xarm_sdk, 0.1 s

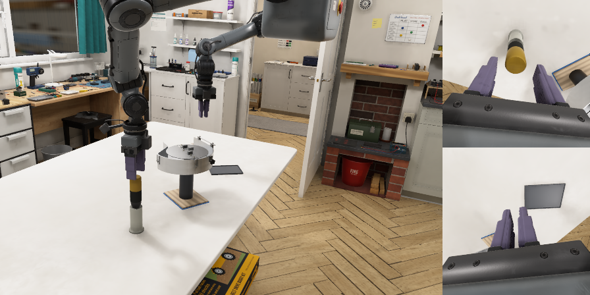R 451 -288 252, 0 0 -100, -72 -70 0, 13. L 384 300 205, 0 0 -100, 25 -97 0, 58. Base. Camera -238 1133 652, 36 -87 -33, -91 -40 6
right.set_servo_cartesian([450.5, -287.7, 251.7, 180.0, -0.1, -46.0])
right.set_gripper_position(114)
left.set_servo_cartesian([384.1, 299.8, 205.4, 179.9, 0.1, 14.4])
left.set_gripper_position(526)
base.move(0.0, 0.0, 0.0)

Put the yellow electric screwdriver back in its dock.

right.set_servo_cartesian([450.5, -287.6, 251.4, 179.9, -0.1, -46.0])
left.set_servo_cartesian([383.8, 299.5, 225.9, 180.0, 0.3, 14.4])
